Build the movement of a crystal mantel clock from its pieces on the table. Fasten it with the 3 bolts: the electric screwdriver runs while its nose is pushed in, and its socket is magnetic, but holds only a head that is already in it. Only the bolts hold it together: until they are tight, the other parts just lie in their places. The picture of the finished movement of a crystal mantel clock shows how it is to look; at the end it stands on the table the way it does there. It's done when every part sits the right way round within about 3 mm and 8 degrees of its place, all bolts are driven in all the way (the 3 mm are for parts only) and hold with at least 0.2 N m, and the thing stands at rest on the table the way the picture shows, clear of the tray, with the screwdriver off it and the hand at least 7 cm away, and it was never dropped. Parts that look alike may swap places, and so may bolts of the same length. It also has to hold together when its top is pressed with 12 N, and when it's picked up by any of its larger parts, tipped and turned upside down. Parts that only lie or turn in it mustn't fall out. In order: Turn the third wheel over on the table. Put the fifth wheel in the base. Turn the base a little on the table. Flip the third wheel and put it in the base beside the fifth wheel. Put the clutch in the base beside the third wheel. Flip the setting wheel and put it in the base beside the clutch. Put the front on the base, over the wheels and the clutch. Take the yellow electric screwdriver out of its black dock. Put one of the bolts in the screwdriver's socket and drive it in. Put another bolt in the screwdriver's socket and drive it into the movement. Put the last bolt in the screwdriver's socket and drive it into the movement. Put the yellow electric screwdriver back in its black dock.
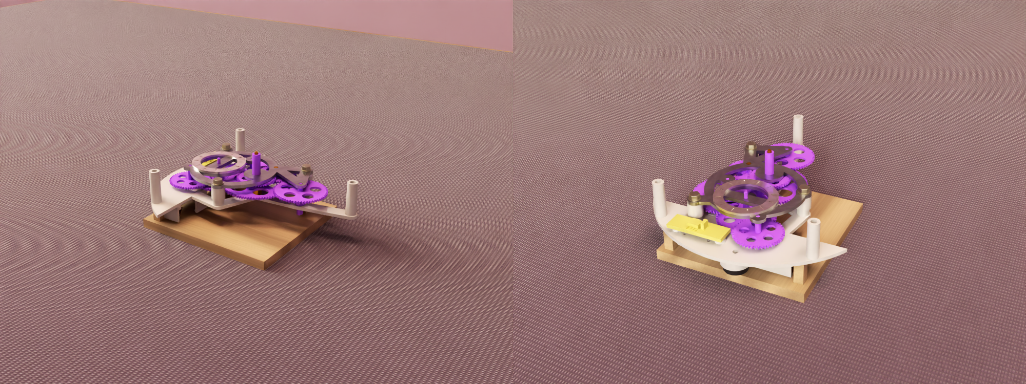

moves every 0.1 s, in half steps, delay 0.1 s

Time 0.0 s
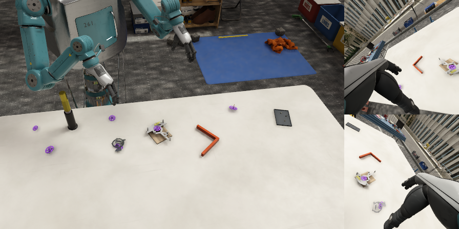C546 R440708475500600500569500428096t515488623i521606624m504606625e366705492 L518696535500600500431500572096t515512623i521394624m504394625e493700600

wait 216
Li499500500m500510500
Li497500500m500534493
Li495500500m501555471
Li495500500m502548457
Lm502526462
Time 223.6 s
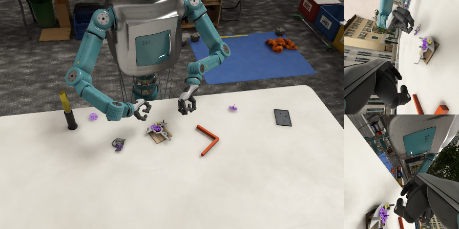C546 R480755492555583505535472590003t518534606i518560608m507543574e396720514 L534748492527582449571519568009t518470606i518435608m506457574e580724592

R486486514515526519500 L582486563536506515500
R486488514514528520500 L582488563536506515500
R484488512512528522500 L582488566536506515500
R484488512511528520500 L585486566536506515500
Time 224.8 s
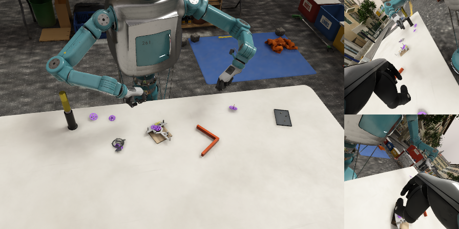C546 R468746501515599501590486541003t518534606i518560608m507543574e377707518 L575742529501600500576500565009t518470606i518435608m506457574e600705612

R483486514501526516500
R484490512501520513500
R486492511501516510500
R488492508501510507500
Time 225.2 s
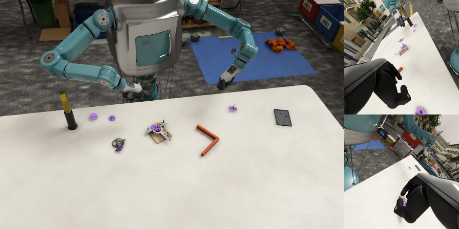C546 R464744504504600501597496524003t518534606i518560608m507543574e373703519 L575742529500600501576499565009t518470606i518435608m506457574e600705612

R493494504500506506500
hold
hold
hold
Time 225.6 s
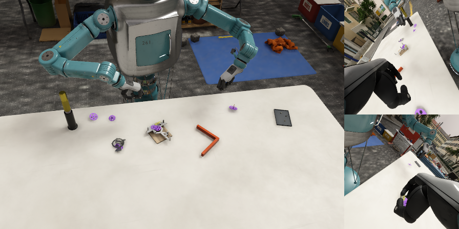C546 R463743504501600501598499520003t518534606i518560608m507543574e372702519 L575742529501600500576499565009t518470606i518435608m506457574e600705612

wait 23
B500501498
B500503491
B499507480
B499512468
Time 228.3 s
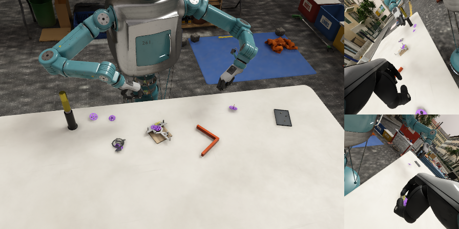C546 R461743505501600501598499518003t518534606i518560608m507543574e371702523 L575742528501600500577499564009t518470606i518435608m506457574e601705609

B499516457
L500500500 B499519448
B499522440
B499525434
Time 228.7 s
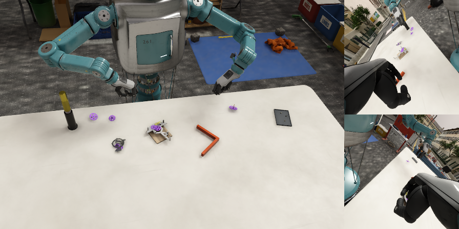C546 R452743510501600500600499504003t518534606i518560608m507543574e365702543 L567742517501600500585499552009t518470606i518435608m506457574e605705592

B499527429
B499528426
B499528424
B499527424
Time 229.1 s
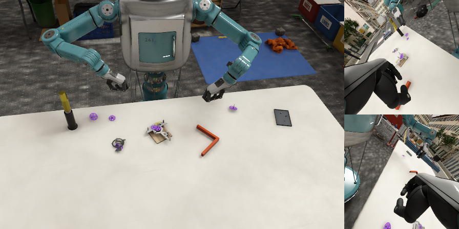C546 R440743522501600500598499482003t518534606i518560608m507543574e362702573 L554742502501600500595499532009t518470606i518435608m506457574e608705567

B499527426
B499526430
B499524435
B499521442
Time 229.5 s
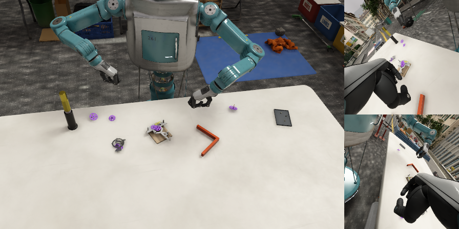C546 R431743535501600500592499460003t518534606i518560608m507543574e366702602 L537742491501600500599499510009t518470606i518435608m506457574e604705542

B499518450
B499515460
B499512470
B500507481
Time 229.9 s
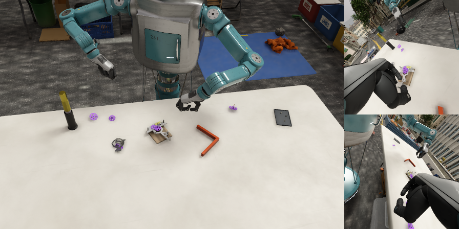C546 R426743545501600500585499447003t518534606i518560608m507543574e371702619 L525742486501600500600499496009t518470606i518435608m506457574e599705529

B500503492
hold
hold
R501500501
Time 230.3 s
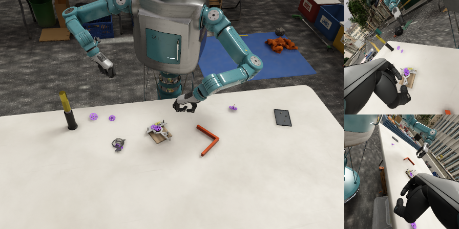C546 R426743546501600500584499445003t518534606i518560608m507543574e372702621 L523742485501600500600499493009t518470606i518435608m506457574e599705527

hold
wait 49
L497500500
L484506498500492500500
L469512494500484500500
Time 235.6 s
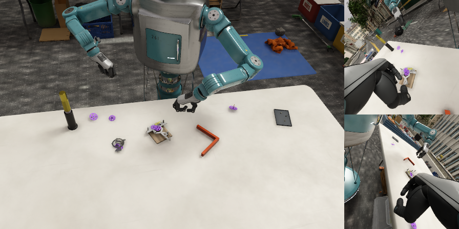C546 R426743547501600500584499446003t518534606i518560608m507543574e372702621 L523742485501600500600499494009t518470606i518435608m506457574e598705527

L456518492500474500500
L451518492500466500500
L451518492500464500500
L455518490499464501500
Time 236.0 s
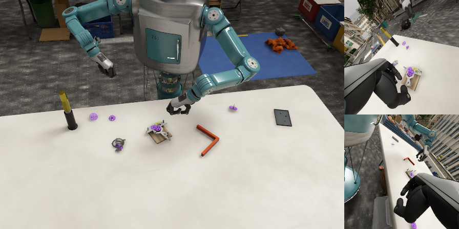C546 R426743547501600500584499445003t518534606i518560608m507543574e372702621 L514746483501600501599499515009t518470606i518435608m506457574e593708525

L456518492499464501500
L458518493499464501500
L458518493499464501500
L458518493499468501500
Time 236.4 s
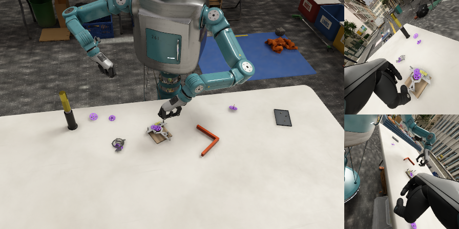C546 R426743547501600500584499446003t518534606i518560608m507543574e372702621 L504750481501600500591499540009t518470606i518435608m506457574e587712524

L463516493500476500500
L470514495500482500500
L479512495499488499500
L486512497499492499500
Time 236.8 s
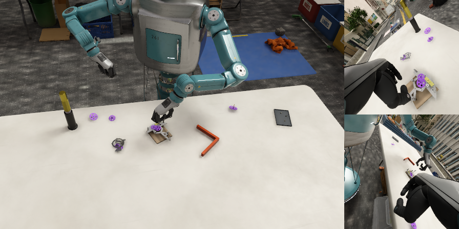C546 R426743547501600500584499446003t518534606i518560608m507543574e372702621 L497753480501600500583499555009t518470606i518435608m506457574e581715523

L492510497
L499510499
hold
L500502500
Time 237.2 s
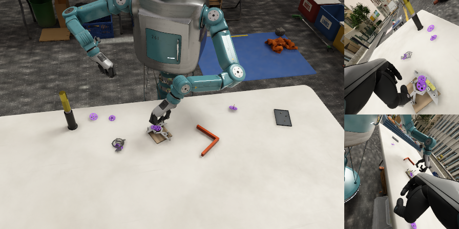C546 R426743547501600500584499446003t518534606i518560608m507543574e372702621 L496755479501600500582499557009t518470606i518435608m506457574e580716523

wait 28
Lt500501502i500499502m500500501
Lt501507510i499491511m499499512
Lt501520517i500476517m499490532
Lt501533515i500466513m498462546
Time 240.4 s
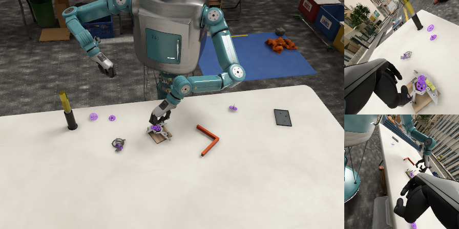C546 R426743547501600500584499446003t518534606i518560608m507543574e372702621 L496755479501600500582499557017t518475613i517429616m506457582e580716523

Lt500533507i503471504m499441537
Lt498521500i502488499m499448517
Lt497510498i504495498
Lt497504499i502497499m500490499
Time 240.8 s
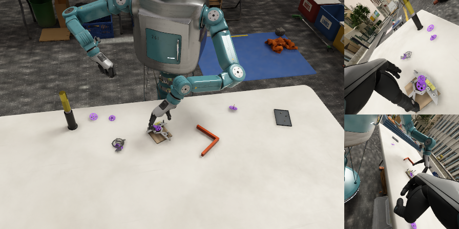C546 R426743547501600500584499446003t518534606i518560608m507543574e372702621 L496755479501600500582499557096t518510624i519397625m504399626e580716523

hold
hold
hold
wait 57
L500504500
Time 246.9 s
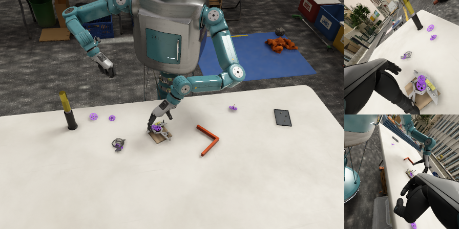C546 R426743547501600500584499446003t518534606i518560608m507543574e372702621 L496755479501600500582499557096t515513623i521394624m504394625e580716523

L500516500
L500532500
L500548500501500501500
L500556500
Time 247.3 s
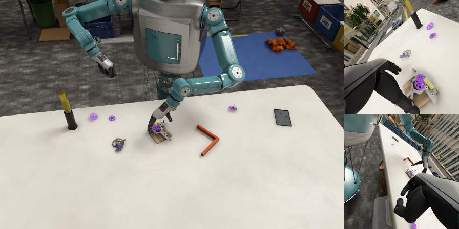C546 R426743547501600500584499446003t518534606i518560608m507543574e372702621 L496762479501600500582499557096t515512623i521394624m504394625e580718525

L499550499
L499540499
L501530499499500501500
L501524499
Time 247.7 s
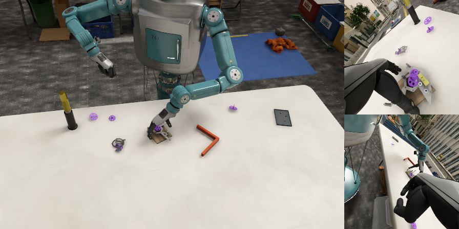C546 R426743547501600500584499446003t518534606i518560608m507543574e372702621 L495771479500600500582499557096t515512623i521394624m504394625e579722527

L500516500
L500510500
L500508500
L500506500
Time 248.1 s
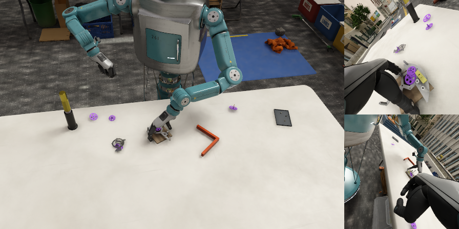C546 R426743547501600500584499446003t518534606i518560608m507543574e372702621 L496773479500600500582500557096t515512623i521394624m504394625e579723527

hold
hold
Lt500497501i500508502m500504500
Lt500491501i500514501m500509500
Lt500489501i500515501m500512500
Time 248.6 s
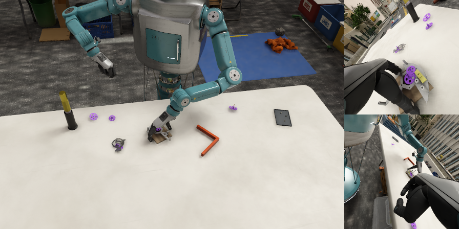C546 R426743547501600500584499446003t518534606i518560608m507543574e372702621 L496774479500600500582500557096t515511623i521398625m504396625e578723528

Lt500488500i500504500m500512500
Lt500498501m500499501
Lt500495502i500503501m500497500
Lt500495502i500505501m500498500
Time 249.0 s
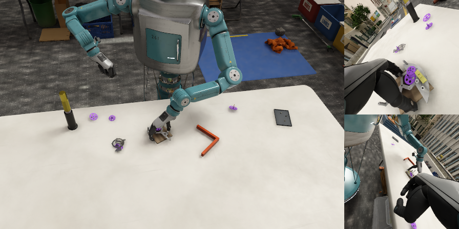C546 R426743547501600500584499446003t518534606i518560608m507543574e372702621 L496773479500600500582500557085t515505624i521405625m504404626e578723528

Lt500493501i500506501m500501500
hold
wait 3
L500502500500498500500
L501504501500494500500
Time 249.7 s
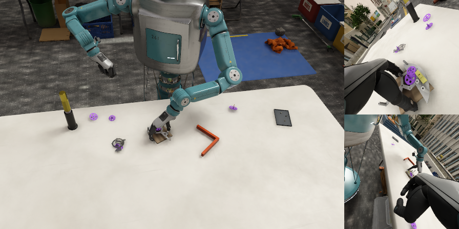C546 R426743547501600500584499446003t518534606i518560608m507543574e372702621 L496773479500600500582500558084t515504625i521406626m504404626e578723527

L501504501500490500500
L501502501500488500500t501494501
L501502499500484500500t502494501m500501500
L501504499500480500500t504495501e500504503
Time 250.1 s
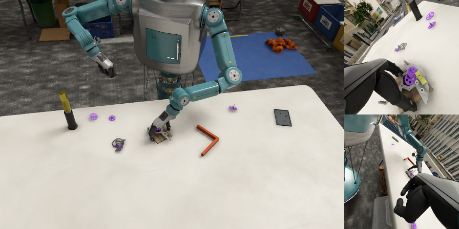C546 R426743547501600500584499446003t518534606i518560608m507543574e372702621 L496773479500600500577500563083t513503625i521406626m504404626e578724528

L500502500500478500500
L500502500500476500500i499505500
L500502500500474500500t505494501
L500502500500472500500
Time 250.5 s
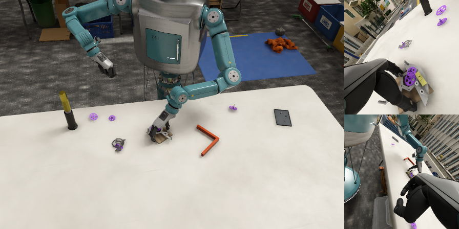C546 R426743547501600500584499446003t518534606i518560608m507543574e372702621 L496773479500600500566499575083t514503625i521407626m504404626e577725529

L500504500500472500500
L501504501500472500500
L501504501500470500500t501494501
L500504500500468500500m500502500
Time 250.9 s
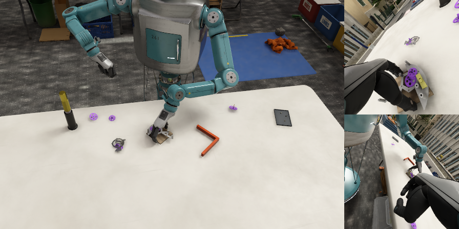C546 R426743547501600500584499446003t518534606i518560608m507543574e372702621 L496773479500600501551499586081t515502625i521408625m504403626e574728531

L501506499500468500500
L503506500500468500500t502495500i500503500
L503506500499466499500
L501508501500468497500
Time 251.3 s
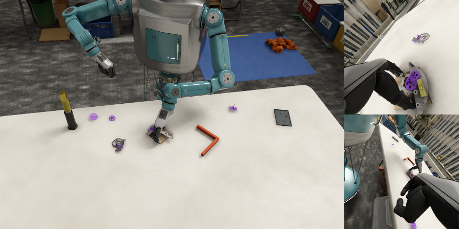C546 R426743547501600500584499445003t518534606i518560608m507543574e372702621 L496773479499600500530500595077t513499625i521410626m505403625e570731532

L503508500501468499500m499503500
L503508500501468499500
L504508499501470499500
L503508500501472499500
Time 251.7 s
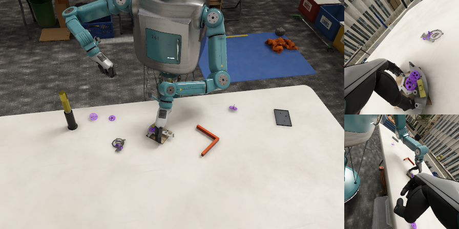C546 R426743547501600500584499445003t518534606i518560608m507543574e372702621 L495773479500600500509500600077t513499625i521411626m506403625e564733533

L503508500501472499500
L504508502501474499500
L504508502501476499500
L504508502501478499500e483500500
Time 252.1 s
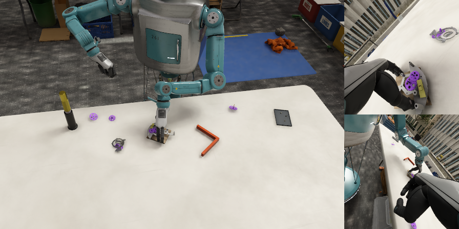C546 R426743547501600500584499446003t518534606i518560608m507543574e372702621 L496773479500600500492500600077t513499625i521411626m506402625e560734534

L503508500503480500500
L503508500503482500500
L504508502501486499500
hold
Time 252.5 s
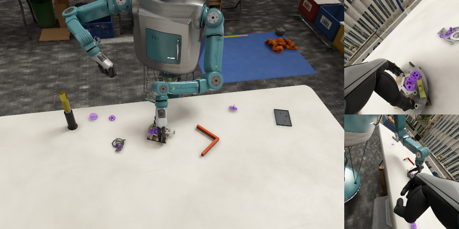C546 R426743547501600500584499446003t518534606i518560608m507543574e372702621 L495773479500600500480500598077t513499625i521411625m506402625e557734534

hold
L503506500503496500500
hold
hold
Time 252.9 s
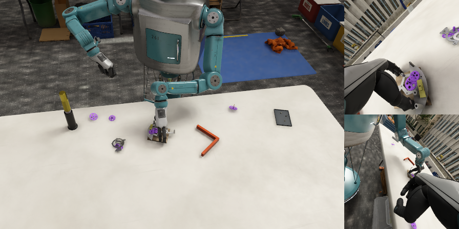C546 R426743547501600500584499446003t518534606i518560608m507543574e372702621 L495773478500600500478500598077t513499625i521411626m506402625e556734534

Lt502498501i500500501m498503501
Lt502504501i500494501m498499501
L504508502501498499500t502511499i500488499m498493500
Lt502513498i500487499m499492500
Lt502512497i500489498m500492500
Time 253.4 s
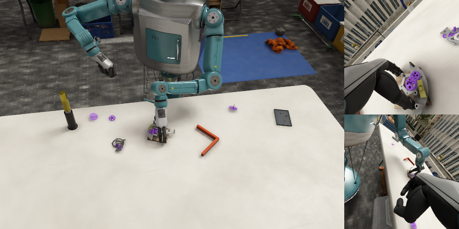C546 R426743547501600500584499446003t518534606i518560608m507543574e372702621 L496773478500600500478500597087t514503625i521402626m504398625e556734534

L500506503t501512497m500496500
Lt501506498m500499500
Lt500501500
L500496500t500498501
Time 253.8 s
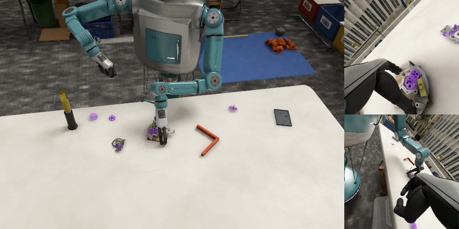C546 R426743547501600500584499446003t518534606i518560608m507543574e372702621 L496774479500600500477500597096t515515622i522394624m504393625e556734534

L500490500
L500480500
L500468500t500499500
L499452499
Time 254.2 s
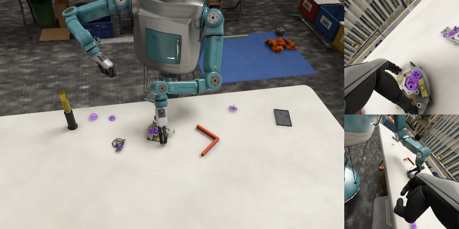C546 R426743547501600500584499446003t518534606i518560608m507543574e372702621 L496771479500600500477500597096t515513623i522394624m504393625e556733533

L499438499
L499434499
L499444499
L499458499
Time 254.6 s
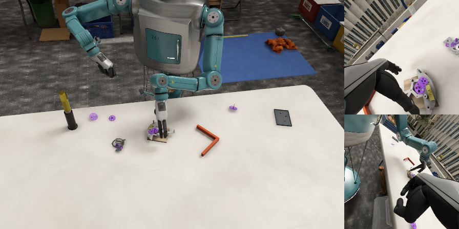C546 R426743547501600500584499446003t518534606i518560608m507543574e372702621 L496758479500600500477500597096t515513623i522394624m504393625e555730530

L499470501
L500480503e500488492
L501490501
hold
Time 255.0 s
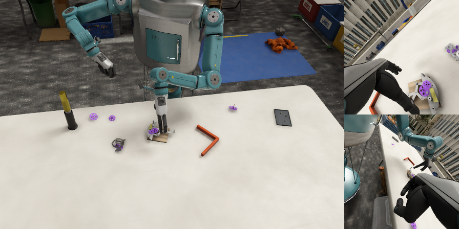C546 R426743547501600500584499446003t518534606i518560608m507543574e372702621 L496752479500600500477500597096t515512623i522394624m504393625e554728528

hold
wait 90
Lm500501500
Li498500500m500511501
Li496500500m500536491
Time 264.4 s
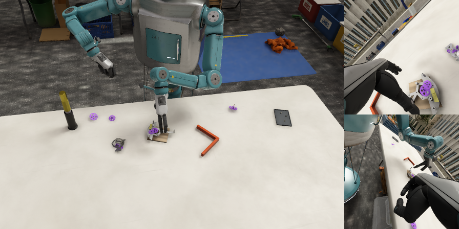C546 R426743547501600500584499446003t518534606i518560608m507543574e372702621 L496752479500600500477500597096t515512623i521394624m504396626e555728528

Li495500500m501555469
Li496500500m502547455
Lm502525464
hold
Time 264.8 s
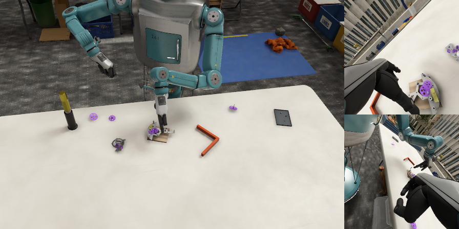C546 R426743547501600500584499446003t518534606i518560608m507543574e372702621 L496752479500600500477500597072t515512623i516395624m506455584e555728528

Lm500502493
Lm500500495
Lm500500496
hold
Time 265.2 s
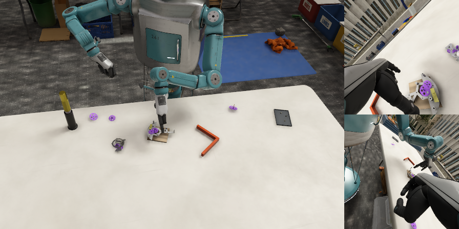C546 R426743547501600500584499446003t518534606i518560608m507543574e372702621 L496752479500600500477500597072t515512623i516394624m506457575e555728528

Lm500500499
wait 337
R500502497500502500500t500497500i500503500 L500500500500502500500t500491502i499508502
R496506487501508501500t500491501i499509500 L506498503500508500500t500485502i499514502
R492512474503516506500t499486500i498514499 L513494505500516500500t500484499i500516498
R490518463504524510500t497485501i498515500 L517492506500526500500t500488494i500511494
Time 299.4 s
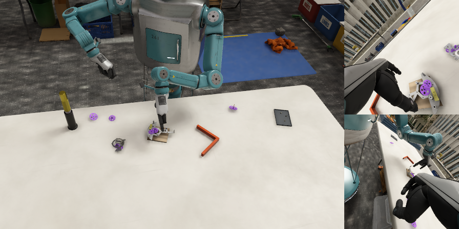C546 R425744544499600501580501441015t517526607i517569608m507544574e372703619 L497751479501600500483500599051t515499624i515409625m506456575e557728528

R491520459504530510500t498489501 L518490508500532500500t500489487i500510487
R490520460504534510500 L518490508500534500500t501490485i501511485
R490518463503534511500 L515490507501536501500t501490488i501510489
R491518467502534514500 L514492506501536501500t501488494i501510495
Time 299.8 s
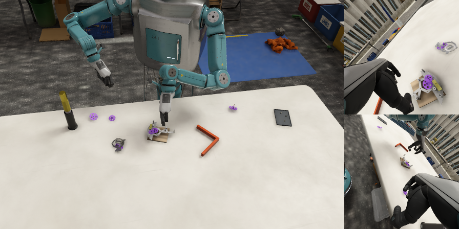C546 R422749536492600505564509424031t515515608i516578608m507544574e375708612 L500749481500600500508500600029t516485609i516424609m506456575e567727528

R492518469502534514500 L514492506500534500500t501490498i501509499
R491518470501532513500 L514492506500534500500t501489499i501505500
R491516470500532514500 L511492506501536501500i501505500
R492516472500532514500 L513492505501536501500t499502500i500503499
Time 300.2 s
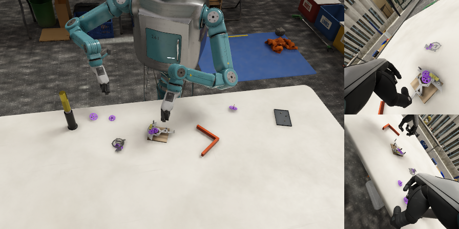C546 R420752529485598510542515411031t515515608i516579608m507544574e378712606 L503748482500600500534500594013t517472607i517432608m506457575e576725529

R494514473500532514500 L514492506500534500500t500499498i502510496m500500497
R494514473498532516500 L514492506500534500500t501490495i503516492
R494516470500532517500 L515492505500534500500t502483493i503518491m500500497
R494516470498532516500 L515492505501536501500i501509496m500500497e538478500
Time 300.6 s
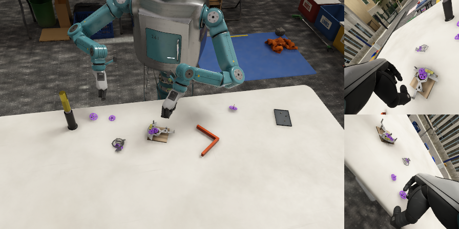C546 R419756523477596514518519403031t515515608i516579608m507544574e383716598 L506746483500600500557500582000t518464602i521448601m506457572e583723530

R495516472497532517500 L514492506501534501500t500507504i497488507m500500503
R492516472497530517500 L514492506500530500500t500509504
R491518470497530517500 L513492505500526500500t499509504m500500502
R489520469495530518500 L511492503501520501500i499496501m500500501
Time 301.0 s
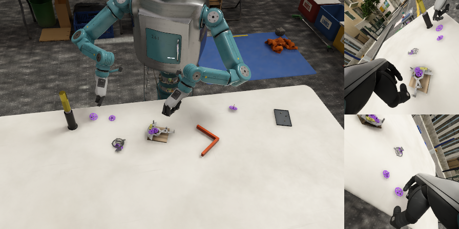C546 R417759517470593519493517402031t515515608i516579608m507544574e390720590 L509744485500600500574500567007t518469606i518437607m506457574e590719530

R491520467494530517500 L510494502501516501500
R492518466494530517500 L508496503500510500500
R491520464494530517500 L506498503500506500500
R490522463494530520500 L503500503500504500500
